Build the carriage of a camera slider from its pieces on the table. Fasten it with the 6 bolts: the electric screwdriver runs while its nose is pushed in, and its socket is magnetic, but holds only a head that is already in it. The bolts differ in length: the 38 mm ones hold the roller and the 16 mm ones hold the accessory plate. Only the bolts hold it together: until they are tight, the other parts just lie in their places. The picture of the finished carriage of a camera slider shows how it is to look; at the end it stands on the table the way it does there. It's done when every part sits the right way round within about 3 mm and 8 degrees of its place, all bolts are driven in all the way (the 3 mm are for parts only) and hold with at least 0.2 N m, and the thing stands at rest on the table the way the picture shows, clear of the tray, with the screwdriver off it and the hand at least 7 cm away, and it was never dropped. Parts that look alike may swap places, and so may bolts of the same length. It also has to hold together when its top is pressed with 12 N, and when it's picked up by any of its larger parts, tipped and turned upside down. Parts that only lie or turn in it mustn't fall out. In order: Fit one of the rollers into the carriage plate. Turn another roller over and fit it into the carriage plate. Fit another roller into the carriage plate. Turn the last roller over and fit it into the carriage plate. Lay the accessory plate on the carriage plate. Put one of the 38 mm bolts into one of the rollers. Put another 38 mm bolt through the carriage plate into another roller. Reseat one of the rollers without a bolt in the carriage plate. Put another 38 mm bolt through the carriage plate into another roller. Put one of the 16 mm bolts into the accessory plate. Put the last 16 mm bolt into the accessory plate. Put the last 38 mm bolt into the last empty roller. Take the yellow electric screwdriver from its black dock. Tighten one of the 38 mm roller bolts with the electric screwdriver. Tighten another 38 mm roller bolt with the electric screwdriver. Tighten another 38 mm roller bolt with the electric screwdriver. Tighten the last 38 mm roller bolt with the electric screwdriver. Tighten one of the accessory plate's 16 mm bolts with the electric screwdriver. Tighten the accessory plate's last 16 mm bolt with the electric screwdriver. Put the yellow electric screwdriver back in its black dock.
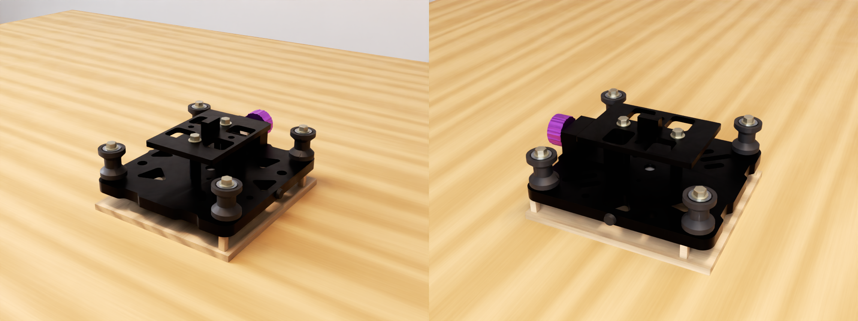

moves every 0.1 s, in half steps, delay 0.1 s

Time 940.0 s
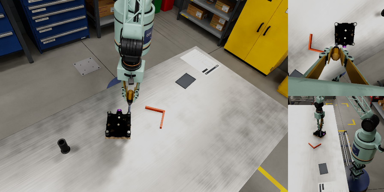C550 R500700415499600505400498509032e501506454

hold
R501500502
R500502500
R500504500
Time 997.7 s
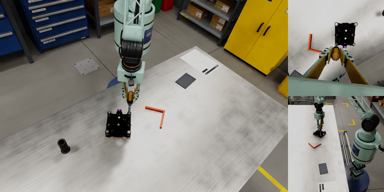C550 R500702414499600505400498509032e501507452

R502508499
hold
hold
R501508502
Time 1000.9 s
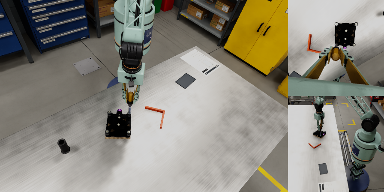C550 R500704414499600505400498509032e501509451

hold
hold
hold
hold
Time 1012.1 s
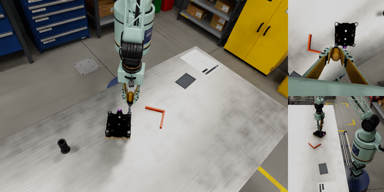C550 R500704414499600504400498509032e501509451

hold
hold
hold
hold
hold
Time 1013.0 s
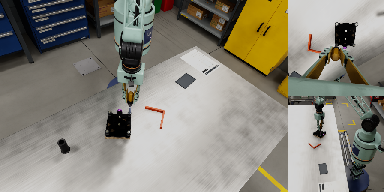C550 R501704414499600504400499509032e501509451

hold
hold
hold
hold
hold
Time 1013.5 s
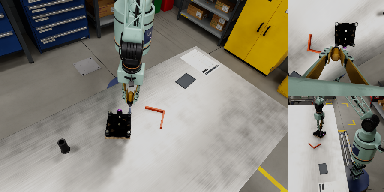C550 R500704414499600504400498509032e501509451

hold
hold
hold
hold
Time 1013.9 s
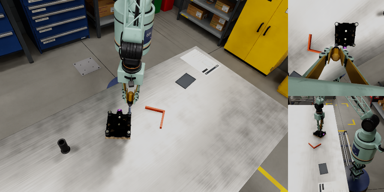C550 R500704414499600504400499509032e501509451

hold
hold
hold
hold
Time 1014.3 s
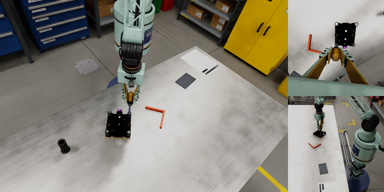C550 R500704414499600504400498509032e501509451

hold
hold
hold
hold
hold
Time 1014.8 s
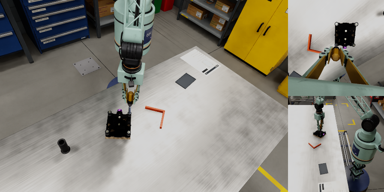C550 R500704414499600504400498509032e501509451

hold
hold
hold
hold
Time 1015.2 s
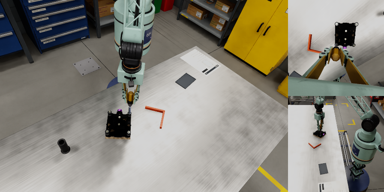C550 R501704414499600504400499509032e501509451

hold
hold
hold
hold
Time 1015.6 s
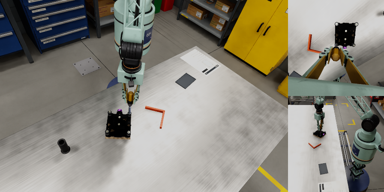C550 R501704414499600504400499509032e501509451

hold
hold
hold
hold
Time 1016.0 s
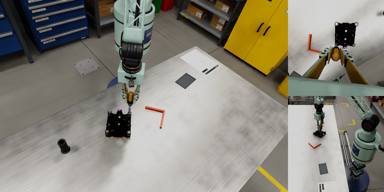C550 R500704414499600504400498509032e501509451

hold
hold
hold
hold
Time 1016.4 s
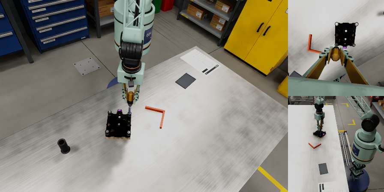C550 R501704414499600504400499509032e501509451

hold
hold
hold
hold
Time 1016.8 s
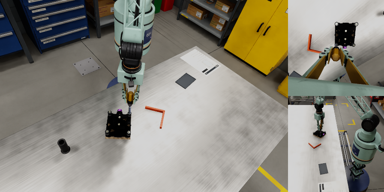C550 R501704414499600504400499509032e501509451

hold
hold
hold
hold
hold
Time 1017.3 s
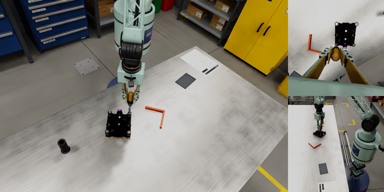C550 R501704414499600504400499509032e501509451

hold
hold
hold
hold
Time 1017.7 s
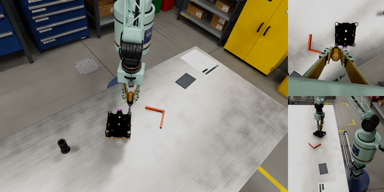C550 R501704414499600504400499509032e501509451

hold
hold
hold
hold
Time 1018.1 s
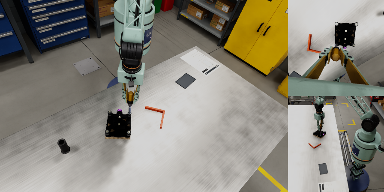C550 R501704414499600504400499509032e501509451

hold
hold
hold
hold
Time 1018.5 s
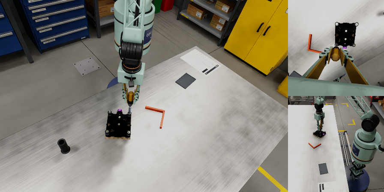C550 R501704414499600504400499509032e501509451

hold
R500504500
hold
hold
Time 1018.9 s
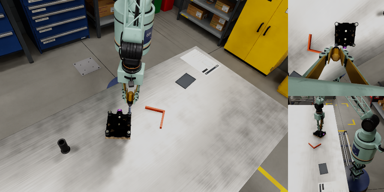C550 R500704414499600505400498509032e501509451

hold
hold
hold
hold
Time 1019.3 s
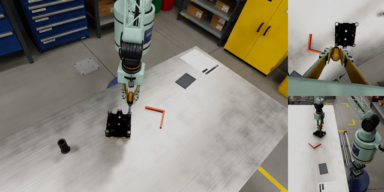C550 R500704414499600505400499509032e501509451

hold
hold
hold
hold
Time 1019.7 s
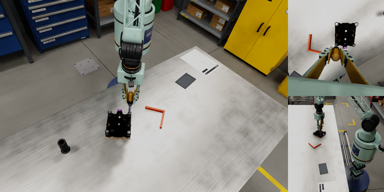C550 R500704414499600504400499509032e501509451

hold
hold
hold
hold
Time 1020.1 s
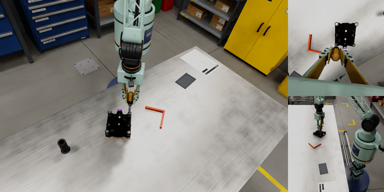C550 R500704414499600504400499509032e501509451

hold
hold
hold
hold
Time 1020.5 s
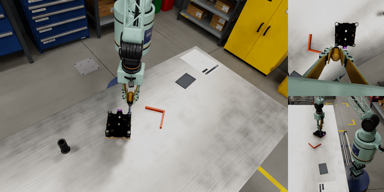C550 R500704414499600504400499509032e501509451

hold
hold
hold
hold
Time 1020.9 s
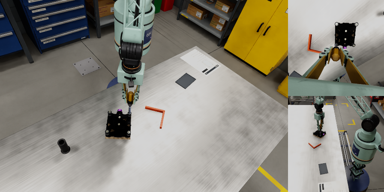C550 R500704414499600505400499509032e501509451

hold
hold
hold
hold
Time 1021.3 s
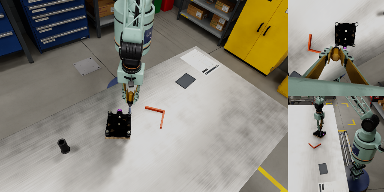C550 R500704414499600505400499509032e501509451

hold
hold
hold
hold
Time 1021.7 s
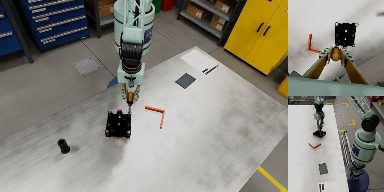C550 R500704414499600504400499509032e501509451

hold
hold
hold
hold
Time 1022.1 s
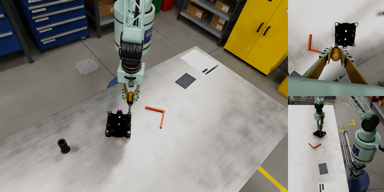C550 R500704414499600504400499509032e501509451

hold
hold
hold
hold
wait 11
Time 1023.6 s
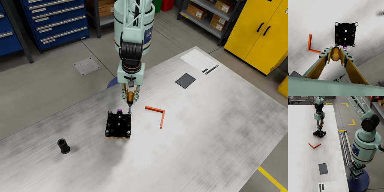C550 R500704414499600504400499509032e501509451

hold
hold
hold
hold
